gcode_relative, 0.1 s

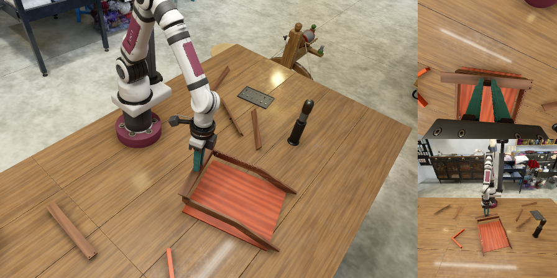R 333 -38 127, 0 -1 -100, -32 95 -1, 17. Camera 682 -484 829, -41 56 -72, 75 65 8

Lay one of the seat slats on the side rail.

G91 G1 X2.5 Y5.2 Z-3.2 A-0.1 B0.2 C-0.8 S11.1
